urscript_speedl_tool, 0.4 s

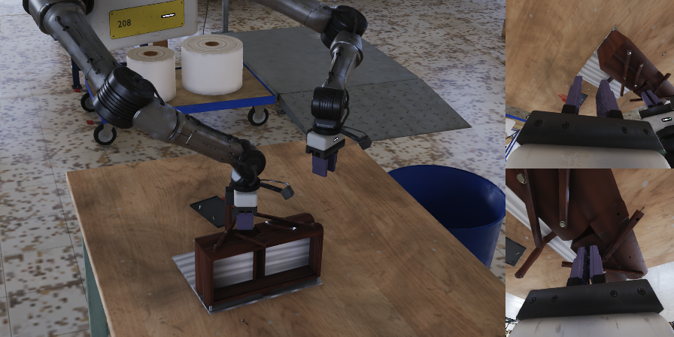R 3 993 1614, 0 100 0, 4 0 -100, 6. L 196 896 1724, 0 100 0, -62 0 -78, 26. Base. Camera 1174, 1 46 89, 100 -2 0

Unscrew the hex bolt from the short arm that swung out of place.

speedl(in_tool([0.000, 0.002, 0.000, -0.01, 0.00, 2.06]), a=5) # right
rq_move(198) # right
speedl(in_tool([0.000, 0.000, 0.000, 0.00, 0.00, 0.00]), a=5) # left
rq_move(185) # left
set_base([0.000, 0.000, 0.000])
